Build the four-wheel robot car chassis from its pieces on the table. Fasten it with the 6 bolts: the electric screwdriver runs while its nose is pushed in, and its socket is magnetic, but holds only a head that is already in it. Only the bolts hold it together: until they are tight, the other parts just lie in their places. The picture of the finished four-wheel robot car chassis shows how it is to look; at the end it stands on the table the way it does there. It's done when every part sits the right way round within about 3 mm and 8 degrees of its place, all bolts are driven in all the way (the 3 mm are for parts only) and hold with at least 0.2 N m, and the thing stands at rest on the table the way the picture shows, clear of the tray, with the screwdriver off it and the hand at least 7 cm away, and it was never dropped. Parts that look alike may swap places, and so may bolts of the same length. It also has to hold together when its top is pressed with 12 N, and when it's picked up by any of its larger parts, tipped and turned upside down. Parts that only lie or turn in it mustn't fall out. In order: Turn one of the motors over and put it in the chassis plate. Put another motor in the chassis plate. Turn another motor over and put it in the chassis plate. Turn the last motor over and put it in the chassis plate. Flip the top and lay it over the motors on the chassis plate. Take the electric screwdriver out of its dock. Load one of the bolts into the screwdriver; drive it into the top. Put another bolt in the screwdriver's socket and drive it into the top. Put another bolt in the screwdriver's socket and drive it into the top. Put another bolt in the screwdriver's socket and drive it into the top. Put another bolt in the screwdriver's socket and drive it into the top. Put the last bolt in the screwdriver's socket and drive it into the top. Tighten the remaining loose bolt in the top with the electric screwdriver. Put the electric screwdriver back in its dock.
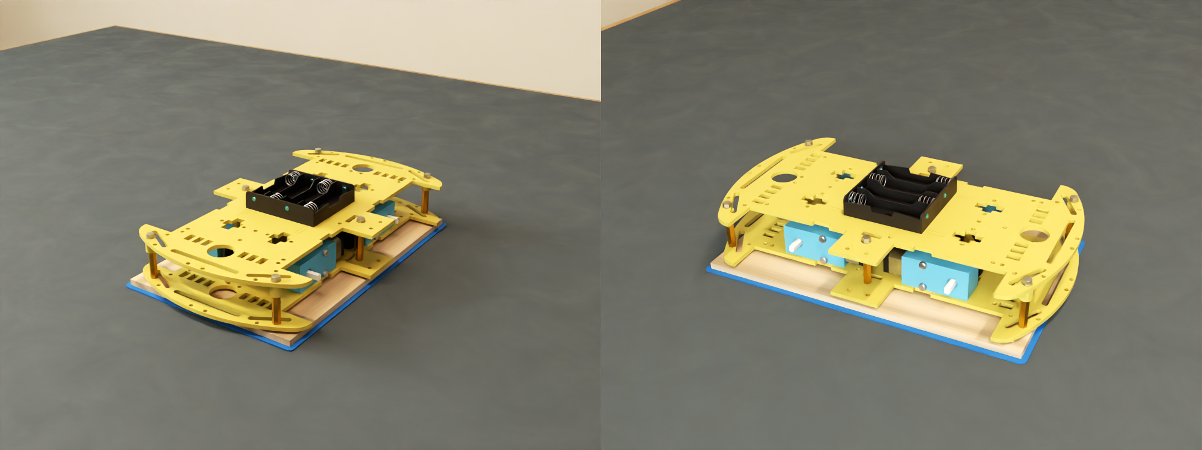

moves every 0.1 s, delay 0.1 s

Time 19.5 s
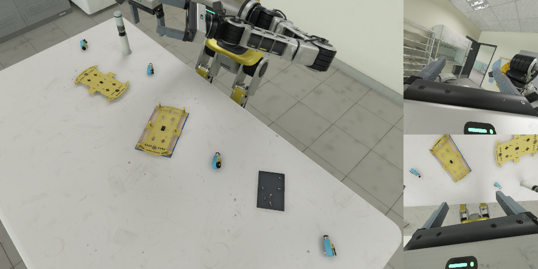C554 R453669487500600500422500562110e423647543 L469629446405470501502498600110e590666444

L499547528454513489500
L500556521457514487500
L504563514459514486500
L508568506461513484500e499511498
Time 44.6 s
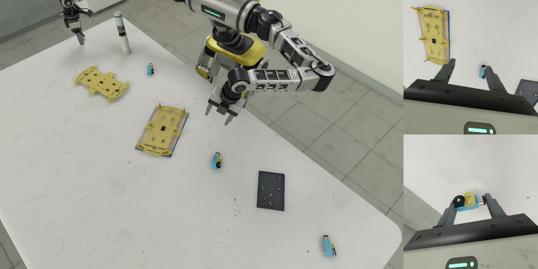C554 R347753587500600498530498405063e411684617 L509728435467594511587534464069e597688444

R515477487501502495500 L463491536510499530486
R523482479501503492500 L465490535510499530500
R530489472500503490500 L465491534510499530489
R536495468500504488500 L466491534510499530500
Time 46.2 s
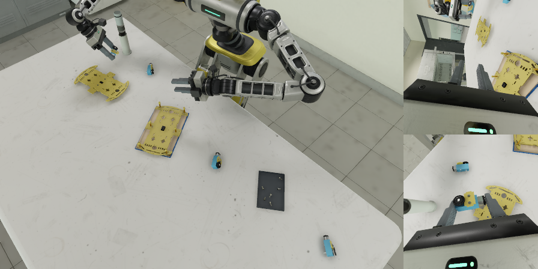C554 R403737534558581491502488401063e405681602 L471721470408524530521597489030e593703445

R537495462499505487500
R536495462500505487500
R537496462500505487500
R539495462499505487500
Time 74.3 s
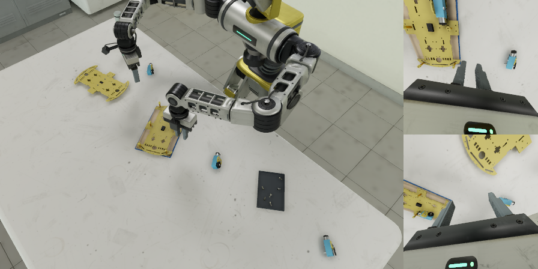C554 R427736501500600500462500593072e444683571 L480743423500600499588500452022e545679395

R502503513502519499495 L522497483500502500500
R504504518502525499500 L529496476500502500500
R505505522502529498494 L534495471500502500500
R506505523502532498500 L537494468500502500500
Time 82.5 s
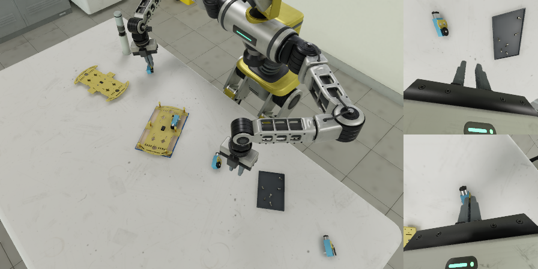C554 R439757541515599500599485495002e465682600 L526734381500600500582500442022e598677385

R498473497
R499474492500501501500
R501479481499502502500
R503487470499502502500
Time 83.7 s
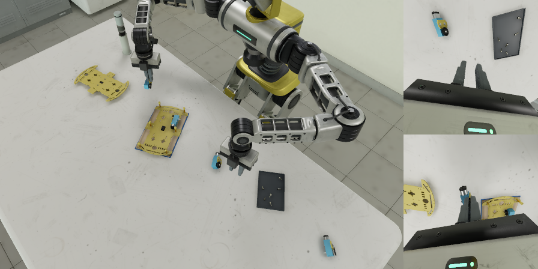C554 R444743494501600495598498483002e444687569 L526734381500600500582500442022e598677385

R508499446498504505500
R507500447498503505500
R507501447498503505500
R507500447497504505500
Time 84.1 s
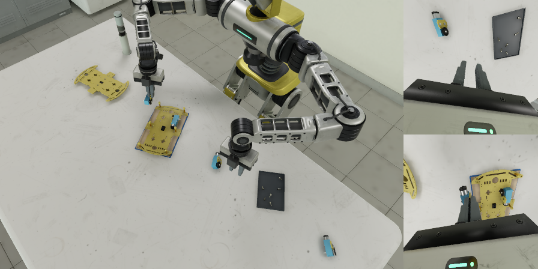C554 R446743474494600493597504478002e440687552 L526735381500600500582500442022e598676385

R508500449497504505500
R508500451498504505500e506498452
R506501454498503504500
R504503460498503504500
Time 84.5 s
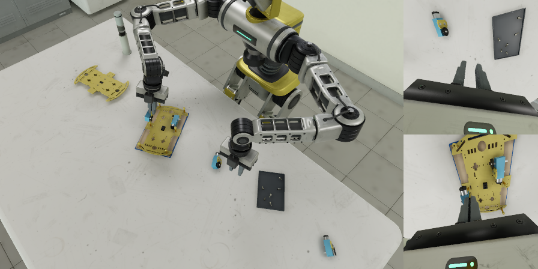C554 R449743452486599491595511472002e441688530 L526735381500600500582500442022e598677385

R503510470
R503519481499501502500
R501522491
R501520497
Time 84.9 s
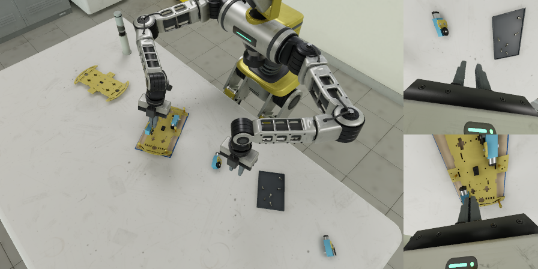C554 R450750440483598490594514469002e445691516 L526734381500600500582500442022e598678385

R501516500 L500500500
R501510500
hold
hold
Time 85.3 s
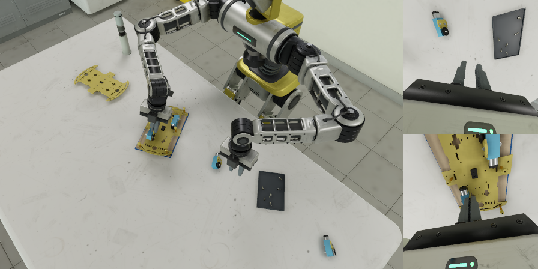C554 R450755440483598490594514469002e445693516 L526734381500600500582500442022e598678385

hold
hold
hold
R500500500
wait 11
R498500503
R496501508501500500500
R496504509502500499500
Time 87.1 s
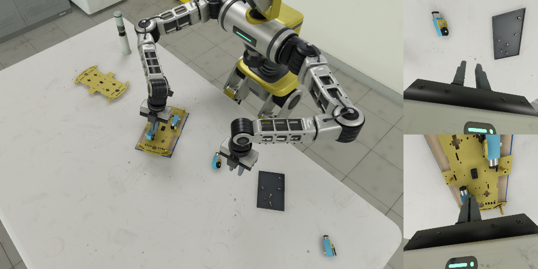C554 R450755440483598490594514469002e445693516 L526735381500600500582500442022e598678385

R497507505
R498508502
R499506500
R500503500
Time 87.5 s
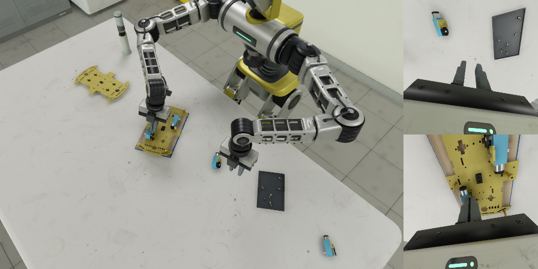C554 R449757443484598492594513470002e445694518 L526735381500600500582500442022e598678385

R501502500
R502502500
R503503499
R503503500500500498500
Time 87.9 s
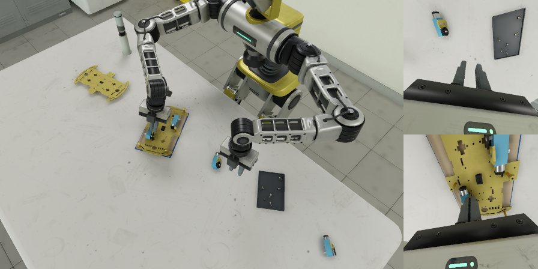C554 R449757443483598492594514470002e445694517 L526734381500600500582500442022e598678385

R502503501499500495500
R499502503498500493500
R499502504498499493500
R499502503501499494500
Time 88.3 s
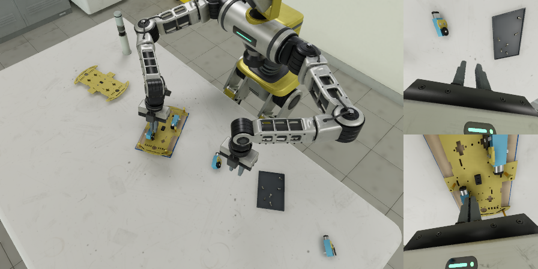C554 R449758443488599490595508470002e444695519 L526735381500600500582500442022e598678385

R499502501505500494500
R499503501507500495500
R499503501508500496500
R499503501507500497500
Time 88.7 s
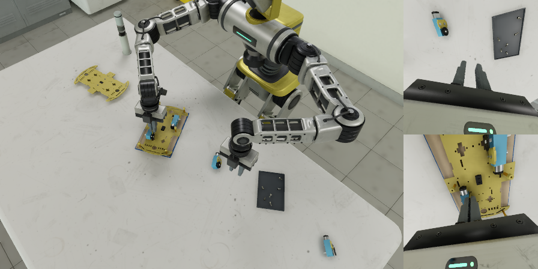C554 R449758443497600493595501470002e445696518 L526735381500600500582500442022e598678385

R499503500505500498500
R500503499503500499500
hold
R500503500
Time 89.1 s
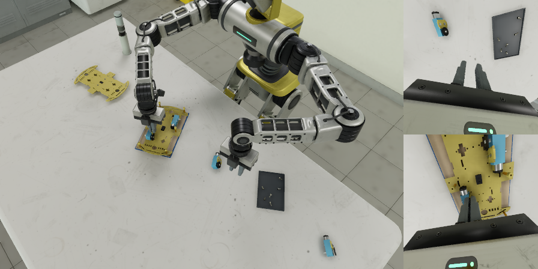C554 R448758443500600500595500470002e447696514 L526734381500600500582500442022e598678385

hold
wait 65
R500503500500500500519 L500500500500500500507
L502501497500497500500
R500503500500500500520 L506502494500494500508
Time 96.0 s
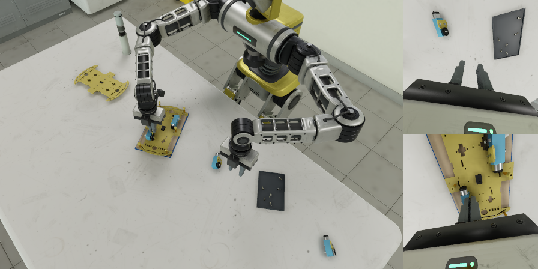C554 R448758443500600500595500470016e447696514 L526734381500600500582500442029e598678385

R499502501 L513503489500488500500e511498502
L520503483500481500506
R500501501 L528505477500475500500
R501500500 L535508473500471499507
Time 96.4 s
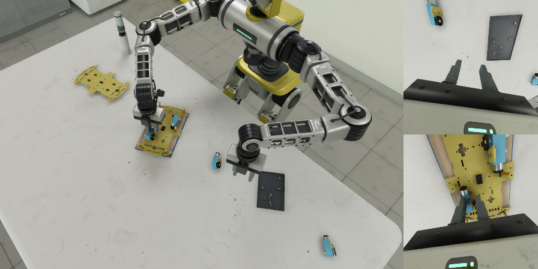C554 R448758443500600500595500470022e447694514 L532736375500600500592500462042e603677386

R501495500 L537507470500468499500
R500490500 L538506471500467500507
R498483502 L538506471500468500500
R498478505 L538507470500468500507
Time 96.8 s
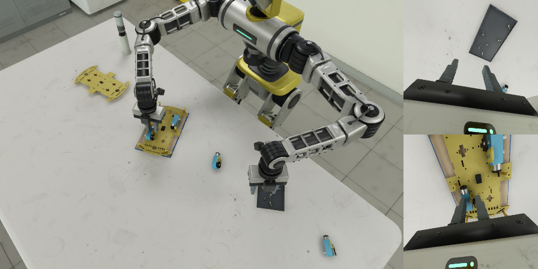C554 R448754443500600500595500470022e446692515 L550739361500600500599500514056e616679391

R495476511 L538507471500468499500
R491477520 L539506472500468499507
R488482530 L538505473500468499500
R484487539 L538505473500467500507
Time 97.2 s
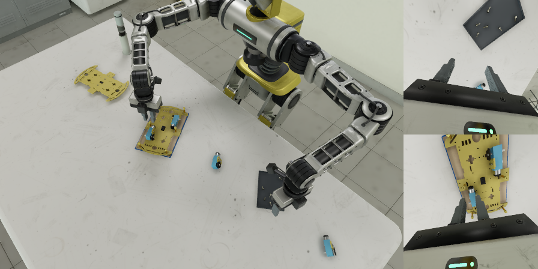C554 R446746449500600500595500470022e444689520 L565741350501600501584499554070e620680393

R482490544 L538506473500467500500
R482491546 L538505473499468499507
R481492546 L537505473500468499500
R480493546 L537505473500468499500
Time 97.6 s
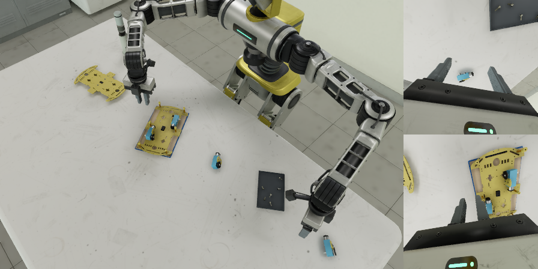C554 R439741469500600500595500470022e440686538 L581744338501600501549498587084e623680395

R480492547 L534507474499471500500
R481491547 L530510478499475500500
R483491543500500500500 L523513483500481499500
R485492538 L515516488500487499500
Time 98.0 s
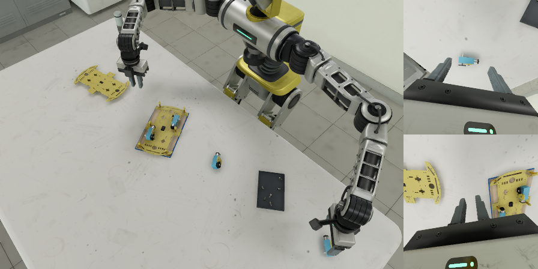C554 R431738489500600500595500470022e441684558 L595747327500600502509498600084e621681393

R489495529 L507515492499493500500
R493497519 L503512497
R496499510 L501507500
R498499504
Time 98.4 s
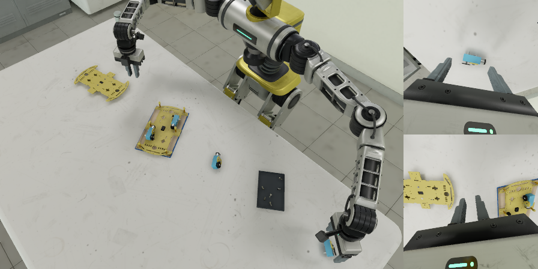C554 R427735500500600500595500470022e444683569 L598753325500600502500498600084e618683392

hold
R500500500500500501500
hold
hold
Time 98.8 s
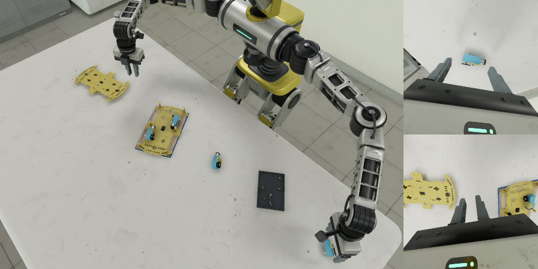C554 R426735500499600500595501470022e444683570 L598753325500600501500499600084e618683392

hold
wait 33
L500502500500500500494
L500506502
L500511504501500500495
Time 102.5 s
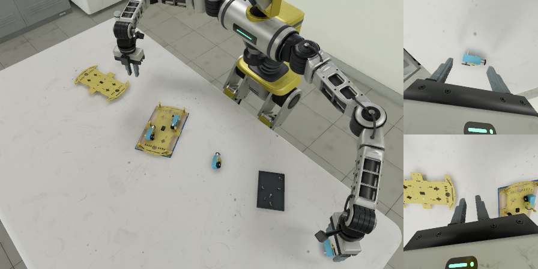C554 R426735500499600500595501470022e444683570 L598754325500600501500499600078e618683392

L500517506
L499520505
L499519504501499500500
L499515503
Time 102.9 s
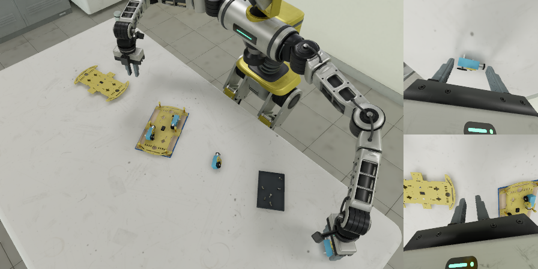C554 R426735500499600500595501470022e444683570 L598761327500600502500498600074e618684392

L500511501
L500506501
L500502500
hold
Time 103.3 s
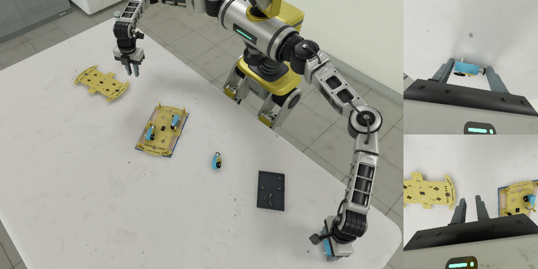C554 R426735500499600500595501470022e444683570 L598765328500600503500497600074e616686391

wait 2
L500500500500500500460
L500500500500500500460
L500500500500500500460
L500500500500500500490
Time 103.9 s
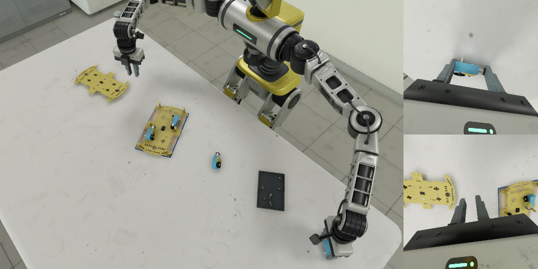C554 R426735500499600500595501470022e444683570 L598765328500600503500497600063e616686391

L500500500500500500490
L500500500500500500490
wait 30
R503499498499500499504 L500498500
R508498495496500497500 L500494500
R517498490491501493500 L500487500
R527497486485501490500 L500480500
R535496481480501487500 L500474500
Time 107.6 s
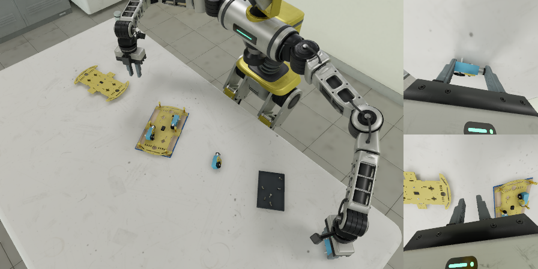C554 R430735498504600493595494470026e445683572 L598762328500600503500497600063e617685392

R541493477477501484500 L501469500
R546490474475501482500 L499469502501499499500
R548488472473501482504 L495470506502498499500
R549488472473501482503 L488476514505495500500
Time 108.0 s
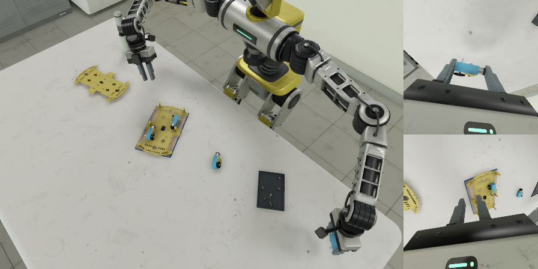C554 R447732488524589462590465476026e449685580 L598750328501600503499497600063e621682393

R548488474473501481500 L480484524508492500500
R547488475473500481500 L473491533511490500500
R546488476473501482500 L468495539514488500500
R543490477476501483500 L465498542515487500500
